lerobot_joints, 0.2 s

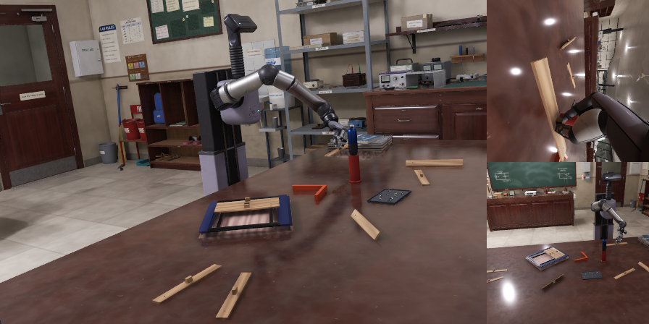R joints 113 2 36 81 -109 -63 75, 605 -80 102, 5 -58 -81, 100 1 5, 0, tips 13 31 104, 14 47 105, 6 37 53, -8 36 47. Torso joints 727. Base. Camera 1630 -2007 526, -61 76 -20, 79 60 -11
{"j1.pos": 113.1, "j2.pos": 2.4, "j3.pos": 36.2, "j4.pos": 81.3, "j5.pos": -109.4, "j6.pos": -63.4, "j7.pos": 75.4, "grip.pos": 0, "thumb_x.pos": 12.6, "thumb_y.pos": 31.0, "thumb_z.pos": 104.2, "index_x.pos": 13.8, "index_y.pos": 46.6, "index_z.pos": 105.3, "middle_x.pos": 5.6, "middle_y.pos": 37.5, "middle_z.pos": 53.0, "ring_x.pos": -8.4, "ring_y.pos": 36.1, "ring_z.pos": 46.9, "t1.pos": 727.0, "forward.pos": 0.0, "left.pos": 0.0, "turn_left.pos": 0.0}

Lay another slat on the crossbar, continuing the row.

{"j1.pos": 115.6, "j2.pos": 3.1, "j3.pos": 37.0, "j4.pos": 82.3, "j5.pos": -107.5, "j6.pos": -64.0, "j7.pos": 73.3, "grip.pos": 1, "thumb_x.pos": 13.6, "thumb_y.pos": 41.8, "thumb_z.pos": 100.6, "index_x.pos": 15.4, "index_y.pos": 36.5, "index_z.pos": 101.6, "middle_x.pos": 5.6, "middle_y.pos": 37.5, "middle_z.pos": 52.8, "ring_x.pos": -8.4, "ring_y.pos": 36.1, "ring_z.pos": 46.9, "t1.pos": 726.9, "forward.pos": 0.0, "left.pos": -0.1, "turn_left.pos": 0.0}
